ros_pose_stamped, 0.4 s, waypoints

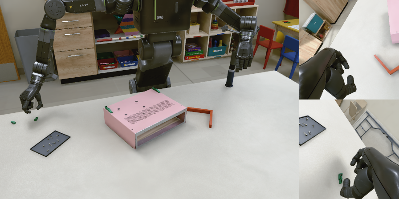R 169 -735 47, 17 -5 -98, 71 -68 16, 22, tips 17 21 106, 17 73 107, 7 44 74, -10 40 66, -21 39 59. L 441 208 255, 0 0 -100, -82 58 0, 8, tips 17 -30 106, 18 -64 108, 6 -43 74, -10 -41 66, -22 -39 59. Base. Camera 1395 -541 792, -81 27 -52, 32 95 0
right_pose: {position: {x: 0.1689, y: -0.7354, z: 0.0468}, orientation: {x: 0.915, y: 0.393, z: 0.070, w: 0.056}}
right_gripper: {position: 0.0219}
right_thumb: {thumb_x: 0.0170, thumb_y: 0.0213, thumb_z: 0.1065}
right_index: {index_x: 0.0165, index_y: 0.0728, index_z: 0.1075}
right_middle: {middle_x: 0.0066, middle_y: 0.0436, middle_z: 0.0742}
right_ring: {ring_x: -0.0099, ring_y: 0.0401, ring_z: 0.0660}
right_little: {little_x: -0.0209, little_y: 0.0394, little_z: 0.0594}
left_pose: {position: {x: 0.4409, y: 0.2083, z: 0.2550}, orientation: {x: 0.459, y: -0.889, z: 0.000, w: 0.001}}
left_gripper: {position: 0.0084}
left_thumb: {thumb_x: 0.0172, thumb_y: -0.0302, thumb_z: 0.1063}
left_index: {index_x: 0.0177, index_y: -0.0637, index_z: 0.1079}
left_middle: {middle_x: 0.0061, middle_y: -0.0435, middle_z: 0.0740}
left_ring: {ring_x: -0.0096, ring_y: -0.0406, ring_z: 0.0656}
left_little: {little_x: -0.0216, little_y: -0.0389, little_z: 0.0594}
base: {forward: 0.0000, left: 0.0000, turn_left: 0.000}

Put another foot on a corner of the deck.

right_pose: {position: {x: 0.1674, y: -0.7362, z: 0.0431}, orientation: {x: 0.852, y: 0.524, z: 0.017, w: 0.011}}
right_gripper: {position: 0.0227}
right_thumb: {thumb_x: 0.0170, thumb_y: 0.0203, thumb_z: 0.1065}
right_index: {index_x: 0.0161, index_y: 0.0731, index_z: 0.1075}
right_middle: {middle_x: 0.0066, middle_y: 0.0436, middle_z: 0.0743}
right_little: {little_x: -0.0207, little_y: 0.0394, little_z: 0.0595}
left_pose: {position: {x: 0.4411, y: 0.2082, z: 0.2549}, orientation: {x: 0.459, y: -0.889, z: 0.000, w: 0.001}}
left_gripper: {position: 0.0083}
left_thumb: {thumb_x: 0.0171, thumb_y: -0.0301, thumb_z: 0.1063}
left_index: {index_x: 0.0176, index_y: -0.0634, index_z: 0.1078}
left_middle: {middle_x: 0.0060, middle_y: -0.0436, middle_z: 0.0743}
left_ring: {ring_x: -0.0096, ring_y: -0.0406, ring_z: 0.0657}
left_little: {little_x: -0.0215, little_y: -0.0389, little_z: 0.0595}
base: {forward: -0.0001, left: -0.0001, turn_left: 0.000}
